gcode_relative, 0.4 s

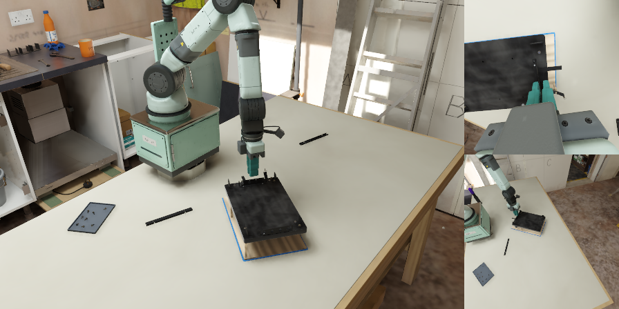R 358 2 124, 0 0 -100, -85 52 0, 8. Camera 1074 -875 838, -59 64 -50, 75 66 -3

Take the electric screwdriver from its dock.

G91 G1 X-31.0 Y55.7 Z35.7 A0.0 B-0.2 C34.2 S9.2
